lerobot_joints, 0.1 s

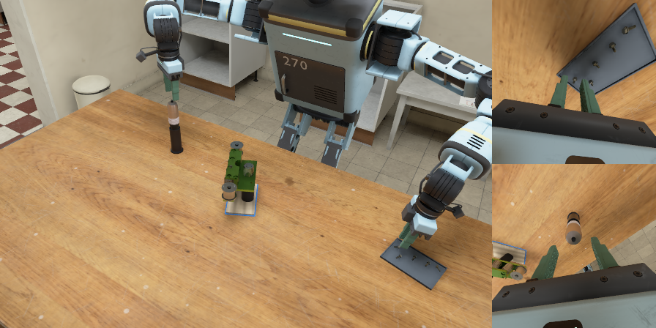R joints 135 65 -108 114 -82 87 -103, 443 -338 238, 0 -1 -100, -49 -87 1, 59. L joints 114 73 -119 88 -78 56 118, 459 489 37, 5 -17 -98, 94 33 -1, 23. Torso joints 431. Base. Camera 1325 487 861, -68 -41 -61, -53 85 3
{"right_j1.pos": 135.0, "right_j2.pos": 65.1, "right_j3.pos": -108.4, "right_j4.pos": 113.8, "right_j5.pos": -81.6, "right_j6.pos": 87.5, "right_j7.pos": -103.4, "right_grip.pos": 54, "left_j1.pos": 113.9, "left_j2.pos": 72.8, "left_j3.pos": -119.2, "left_j4.pos": 87.7, "left_j5.pos": -78.4, "left_j6.pos": 55.7, "left_j7.pos": 118.3, "left_grip.pos": 21, "t1.pos": 431.4, "forward.pos": 0.0, "left.pos": 0.0, "turn_left.pos": 0.0}

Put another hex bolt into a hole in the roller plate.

{"right_j1.pos": 135.0, "right_j2.pos": 65.1, "right_j3.pos": -108.4, "right_j4.pos": 113.8, "right_j5.pos": -81.6, "right_j6.pos": 87.5, "right_j7.pos": -103.4, "right_grip.pos": 54, "left_j1.pos": 113.3, "left_j2.pos": 72.3, "left_j3.pos": -119.2, "left_j4.pos": 87.1, "left_j5.pos": -78.2, "left_j6.pos": 55.1, "left_j7.pos": 118.1, "left_grip.pos": 12, "t1.pos": 431.4, "forward.pos": 0.0, "left.pos": 0.0, "turn_left.pos": 0.0}
